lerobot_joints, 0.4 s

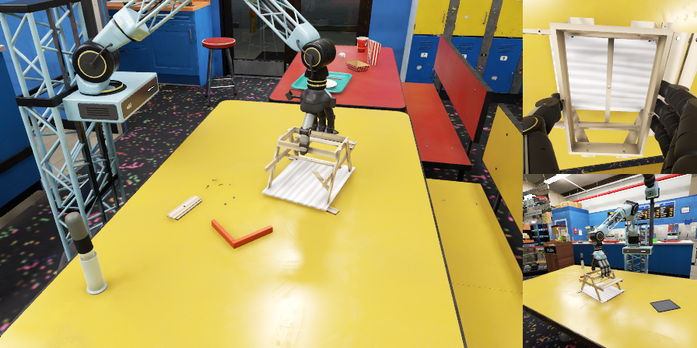R joints -13 50 -31 84 29 54 -96, 823 -90 169, 0 0 -100, 35 94 0, 128, tips 0 -79 176, 30 73 178, 0 73 178, -30 73 178. Torso joints 510. Base. Camera 826 -1326 729, -12 86 -49, 99 14 -1
{"j1.pos": -13.0, "j2.pos": 49.7, "j3.pos": -31.4, "j4.pos": 84.3, "j5.pos": 29.3, "j6.pos": 54.2, "j7.pos": -96.3, "grip.pos": 84, "thumb_x.pos": 0.0, "thumb_y.pos": -78.8, "thumb_z.pos": 176.4, "index_x.pos": 30.3, "index_y.pos": 72.7, "index_z.pos": 178.2, "middle_x.pos": 0.0, "middle_y.pos": 72.8, "middle_z.pos": 178.3, "ring_x.pos": -30.3, "ring_y.pos": 72.8, "ring_z.pos": 178.0, "t1.pos": 510.0, "forward.pos": 0.0, "left.pos": 0.0, "turn_left.pos": 0.0}

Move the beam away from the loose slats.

{"j1.pos": -13.6, "j2.pos": 48.3, "j3.pos": -32.5, "j4.pos": 84.0, "j5.pos": 29.1, "j6.pos": 56.0, "j7.pos": -96.1, "grip.pos": 75, "thumb_x.pos": 0.0, "thumb_y.pos": -68.5, "thumb_z.pos": 178.1, "index_x.pos": 30.3, "index_y.pos": 67.3, "index_z.pos": 178.9, "middle_x.pos": 0.0, "middle_y.pos": 66.4, "middle_z.pos": 178.8, "ring_x.pos": -30.3, "ring_y.pos": 65.3, "ring_z.pos": 178.6, "t1.pos": 510.9, "forward.pos": 0.0, "left.pos": 0.1, "turn_left.pos": 0.0}
